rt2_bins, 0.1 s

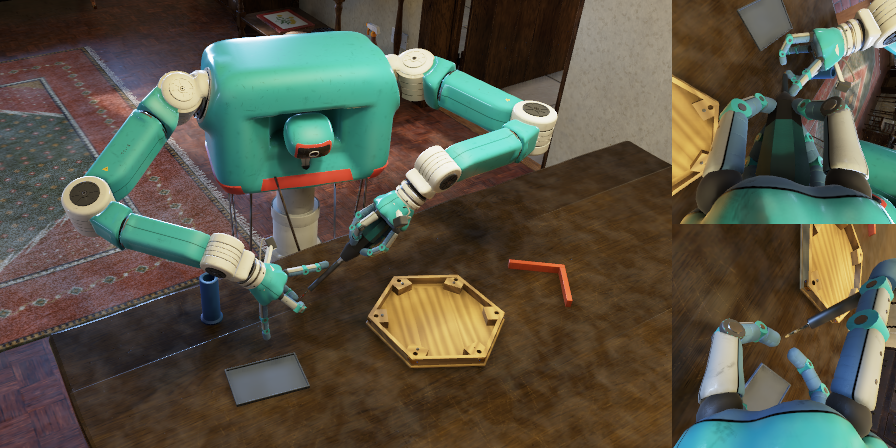R 436 -100 95, 0 71 -71, 98 15 15, 16, tips 0 -15 111, 95 0 110, 0 15 111, -96 0 109. L 430 25 222, -2 -69 -72, 36 -68 64, 27, tips 0 20 122, 20 0 122, 0 -20 122, -20 0 122. Base. Camera 1527 -386 1104, -77 25 -58, 28 96 4

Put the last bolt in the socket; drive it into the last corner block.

0 128 124 128 128 128 128 222 128 128 128 128 128 128 128 128 128 128 128 128 128 136 136 128 128 128 232 128 128 128 128 128 128 128 128 128 128 128 128 128 128 128
